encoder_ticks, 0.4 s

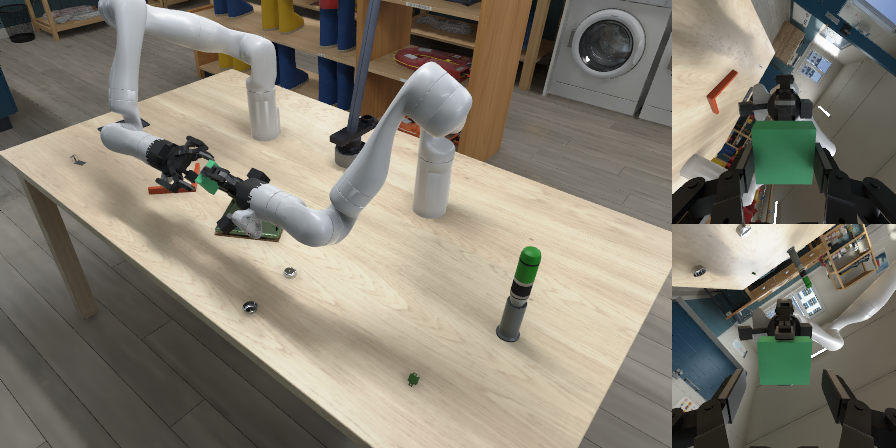R joints -8 63 -15 95 -83 81 -56, 543 -9 208, -3 100 4, -85 -5 53, 73. L joints -26 63 -34 100 -70 62 31, 539 57 211, 3 -100 -5, 53 -2 85, 53. Camera 1103 897 831, -60 -52 -61, -66 75 0
1957,2770,1878,3128,1105,2972,1417,73,1756,2769,1662,3190,1251,2759,2396,53

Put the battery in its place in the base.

1975,2770,1868,3130,1087,2955,1422,73,1755,2769,1662,3190,1251,2760,2396,43
